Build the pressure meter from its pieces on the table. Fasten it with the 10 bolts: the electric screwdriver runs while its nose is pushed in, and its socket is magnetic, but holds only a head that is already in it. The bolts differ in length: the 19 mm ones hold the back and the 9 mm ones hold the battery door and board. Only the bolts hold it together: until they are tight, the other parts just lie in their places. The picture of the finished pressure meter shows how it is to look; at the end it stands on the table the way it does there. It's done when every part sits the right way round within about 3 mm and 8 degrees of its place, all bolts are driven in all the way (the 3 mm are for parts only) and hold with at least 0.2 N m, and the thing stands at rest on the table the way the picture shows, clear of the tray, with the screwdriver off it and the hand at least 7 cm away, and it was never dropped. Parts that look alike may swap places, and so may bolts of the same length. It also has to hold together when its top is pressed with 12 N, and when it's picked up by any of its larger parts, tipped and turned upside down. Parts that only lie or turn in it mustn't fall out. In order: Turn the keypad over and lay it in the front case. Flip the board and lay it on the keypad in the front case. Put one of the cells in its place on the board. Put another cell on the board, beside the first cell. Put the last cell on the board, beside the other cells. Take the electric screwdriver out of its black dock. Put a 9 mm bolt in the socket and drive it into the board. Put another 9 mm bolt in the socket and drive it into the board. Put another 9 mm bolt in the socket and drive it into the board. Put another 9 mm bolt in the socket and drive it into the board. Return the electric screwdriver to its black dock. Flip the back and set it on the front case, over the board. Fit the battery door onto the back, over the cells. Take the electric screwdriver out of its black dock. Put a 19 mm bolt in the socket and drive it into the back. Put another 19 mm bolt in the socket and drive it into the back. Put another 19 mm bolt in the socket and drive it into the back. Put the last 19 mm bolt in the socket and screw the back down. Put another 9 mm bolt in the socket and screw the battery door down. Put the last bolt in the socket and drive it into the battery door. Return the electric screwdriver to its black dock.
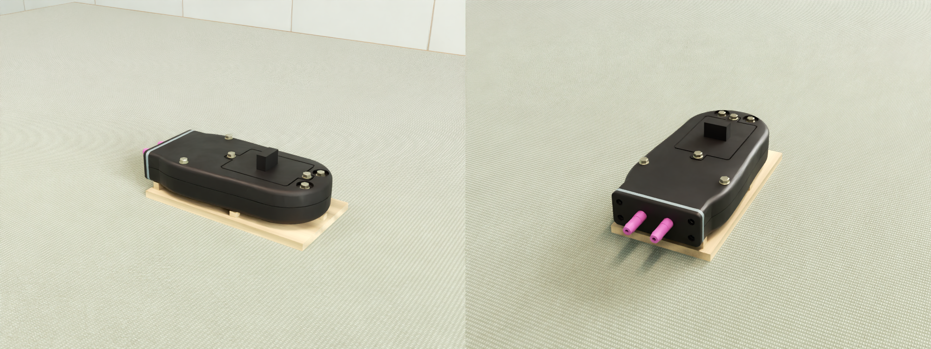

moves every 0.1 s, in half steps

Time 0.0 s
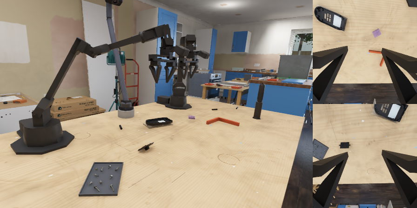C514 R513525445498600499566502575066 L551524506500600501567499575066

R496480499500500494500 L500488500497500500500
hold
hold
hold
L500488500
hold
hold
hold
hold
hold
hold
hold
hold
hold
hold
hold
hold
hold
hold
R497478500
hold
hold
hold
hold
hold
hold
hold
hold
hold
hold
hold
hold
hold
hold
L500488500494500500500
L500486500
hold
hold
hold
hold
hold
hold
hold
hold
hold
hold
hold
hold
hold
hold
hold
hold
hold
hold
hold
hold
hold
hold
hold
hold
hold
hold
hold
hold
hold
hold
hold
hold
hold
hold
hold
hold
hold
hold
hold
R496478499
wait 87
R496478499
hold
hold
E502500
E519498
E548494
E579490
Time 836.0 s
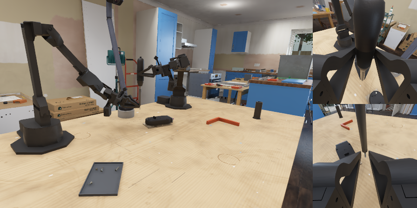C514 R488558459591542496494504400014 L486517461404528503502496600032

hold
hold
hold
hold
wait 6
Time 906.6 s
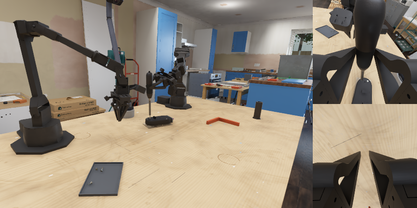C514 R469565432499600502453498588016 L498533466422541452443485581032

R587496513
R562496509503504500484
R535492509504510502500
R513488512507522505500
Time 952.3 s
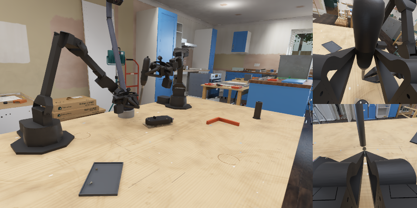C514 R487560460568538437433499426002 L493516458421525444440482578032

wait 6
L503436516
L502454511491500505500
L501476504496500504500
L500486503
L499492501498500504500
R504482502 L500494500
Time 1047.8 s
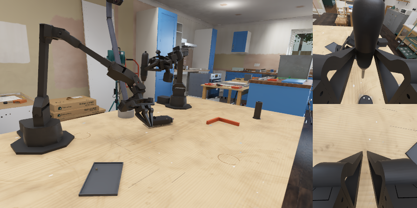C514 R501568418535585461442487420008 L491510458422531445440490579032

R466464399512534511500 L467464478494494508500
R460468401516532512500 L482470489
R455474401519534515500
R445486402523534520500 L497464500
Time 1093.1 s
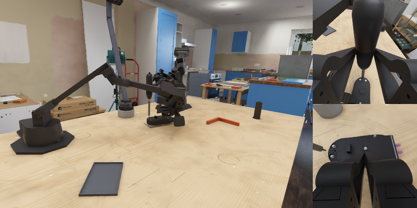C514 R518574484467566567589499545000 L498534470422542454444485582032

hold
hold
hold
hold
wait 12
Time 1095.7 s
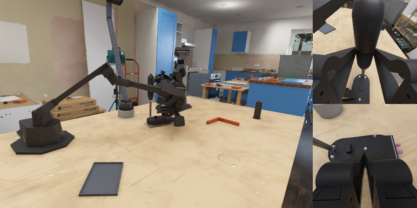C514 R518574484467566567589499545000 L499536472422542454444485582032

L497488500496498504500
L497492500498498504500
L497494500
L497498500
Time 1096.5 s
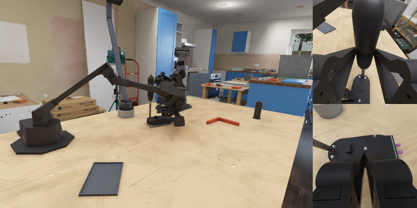C514 R518574484467566567589499545000 L499538472422541453444485581032

hold
L498480489
L499476496492500500500
L500466506487500501500
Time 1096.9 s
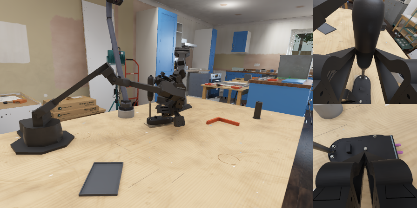C514 R518574484467566567589499545000 L499538472422541453444486582032

L501460516484500501500
L502458523480500502500
L501460528477500502500
L501460528477498502500
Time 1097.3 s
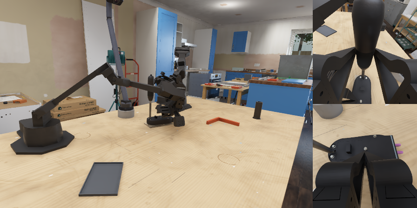C514 R518574484467566567589499545000 L500537474422538451444491583032

L501462528479498503500
L500464527480498502500
L500466524480498502500
L499466523483498502500
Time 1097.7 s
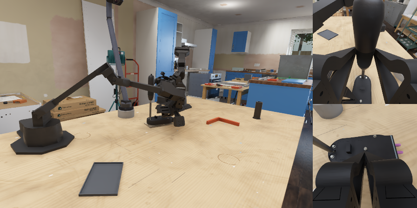C514 R518574484467566567589499545000 L500537477422535448444497583032

hold
hold
hold
L498466507491500502500
hold
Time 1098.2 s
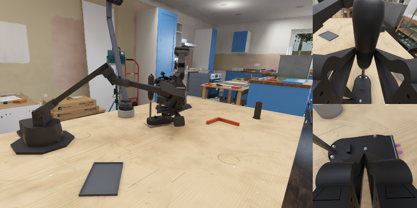C514 R518574484467566567589499545000 L500537478422534447443498582032

hold
hold
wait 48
L502466509490500504500
L506464513487500506500
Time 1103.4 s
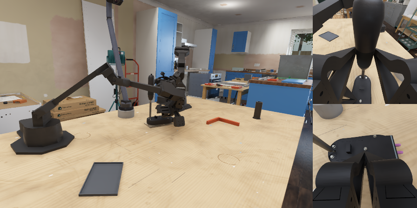C514 R518574484467566568589499545000 L500537478422533447444499583032

L509462519483500508500
L512462522481500509500
L511462525480500510500
L513464526478500512500
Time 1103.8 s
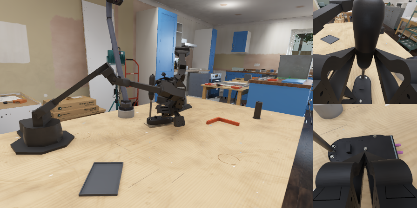C514 R518574484467566568589499545000 L501537481421528446444503583032

L511464525480498510500
L512466522481498509500
L509466519
L506468516
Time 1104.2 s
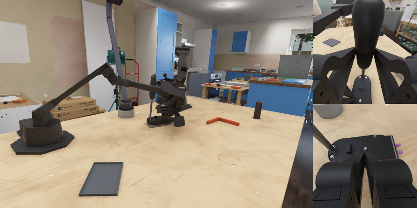C514 R518574484467566568589499545000 L502537484420522444444506582032

L501468507493500504500
L499470499496500501500
L495474491500500500500
L492482483506500497500
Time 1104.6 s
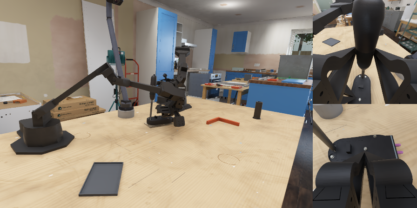C514 R518574484467566568589499545000 L502538484420523444444506583032

L490486477510500496500
L489488475510500496500
L489488475509500495500
L489486475509500495500
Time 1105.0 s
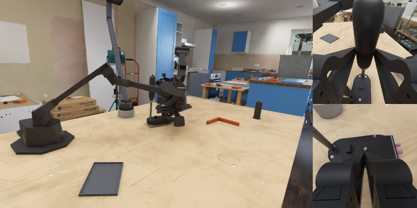C514 R518574484467566568589499545000 L501538481421530446444502583032

L490484477507500496500
L491482478506498497500
hold
hold
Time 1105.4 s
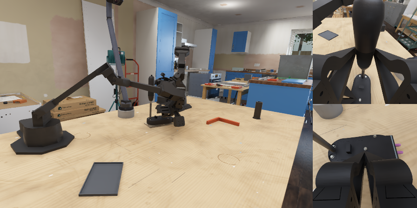C514 R518574484467566568589499545000 L500538479422534447444498583032

L498480491497500500500
L498480491
hold
hold
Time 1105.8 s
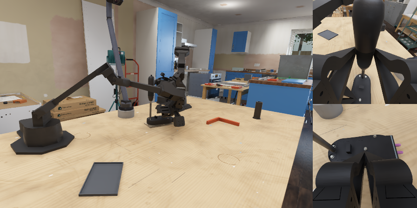C514 R518574484467566568589499545000 L500538478422535448444498583032

hold
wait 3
L499482493
R500500497 L501496499499500501500
R499504496497500500500 L503512503501500499500
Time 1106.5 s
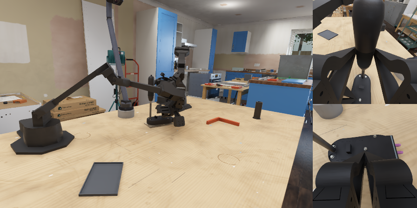C514 R518574484467566568589499545000 L500538478422535448444498583032

R499508496 L505522506503502497500
R497512494496500501500 L505528506504502496500
R498516491494500503500 L507534507
R496520490 L507538507507500496500
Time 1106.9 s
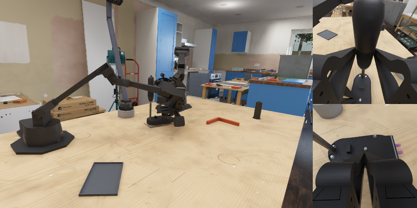C514 R518574484467566568589499545000 L500539479422535448444499583032

R496522490 L508542509509500495500
R496522490493500501500 L508546509510500493500
L508548509
hold
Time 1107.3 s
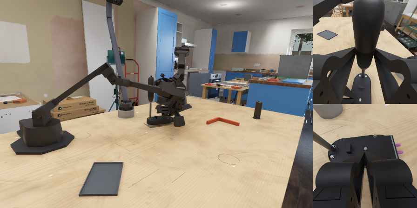C514 R518574484467566568589499545000 L500540479422535448444499583032

hold
L508548509
hold
L508550509
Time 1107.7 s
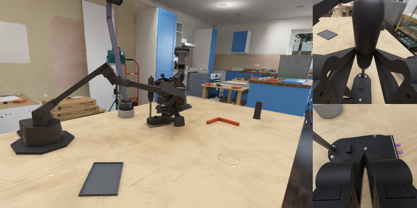C514 R518574484467566568589499545000 L500540479422535448444499583032

hold
hold
hold
hold
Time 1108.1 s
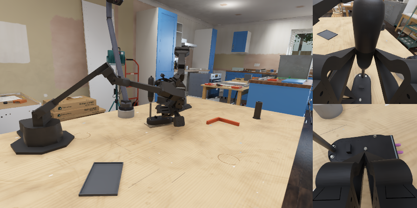C514 R518574484467566568589499545000 L500540479422535448444499583032

hold
L508550509
hold
hold
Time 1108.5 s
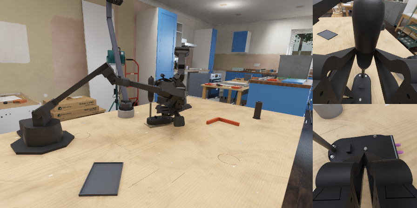C514 R518574484467566568589499545000 L500540479422535448444499583032

hold
L507550507
L507552507
hold
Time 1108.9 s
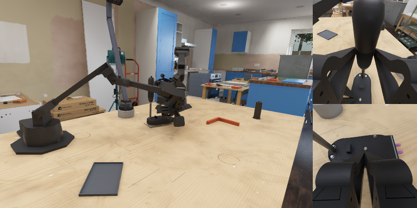C514 R518574484467566568589499545000 L500540479422535448444499583032

hold
hold
L508552506
hold
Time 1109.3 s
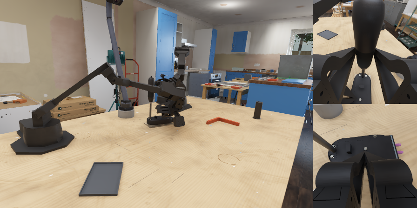C514 R518574484467566568589499545000 L500540479422535448444499583032

hold
L507552507
hold
hold
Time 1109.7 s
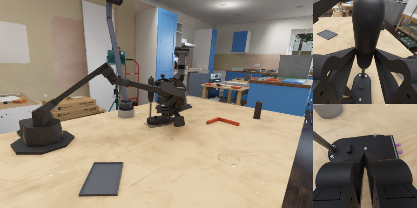C514 R518574484467566568589499545000 L500540479422535448444499583032

L508554506
hold
hold
hold
